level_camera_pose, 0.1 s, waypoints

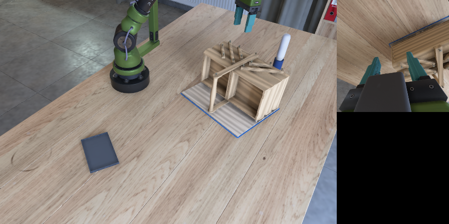R 304 544 1076, -4 100 -6, 41 -4 -91, 64. Camera 1533, 0 69 72, 100 -1 0
R576636519496600494541496409064

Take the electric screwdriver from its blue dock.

R579636521494599487566494425064
